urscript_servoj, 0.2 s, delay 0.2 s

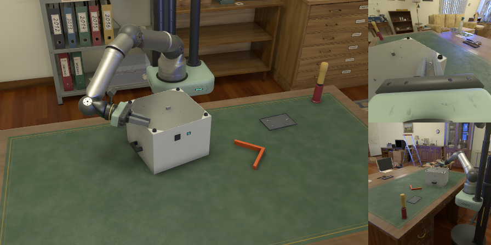R joints 47 57 8 64 66 94 53, 628 -259 208, 44 88 -19, 90 -43 8, 16. Torso joints 432. Base. Camera 1849 -495 1065, -78 25 -57, 29 96 2
servoj([0.8230, 0.9948, 0.1441, 1.1131, 1.1594, 1.6478, 0.9313])
rq_move(218)
set_torso([0.432])
set_base([0.000, 0.000, 0.0000])

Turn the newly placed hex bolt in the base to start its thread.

servoj([0.8252, 0.9915, 0.1430, 1.1128, 1.1598, 1.6485, 0.9362])
rq_move(224)
